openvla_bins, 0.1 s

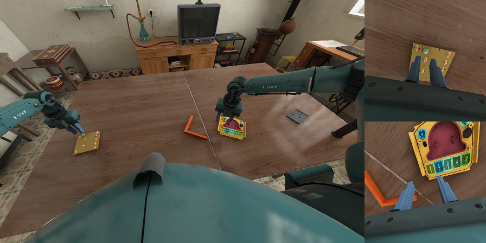R 214 -5 635, 0 64 77, 93 28 -23, 48. L -533 48 619, 0 63 77, 95 -23 19, 20. Base. Camera 577, 0 -63 -77

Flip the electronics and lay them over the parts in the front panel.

128 128 128 128 128 128 111 127 131 134 128 128 128 46 128 128 128
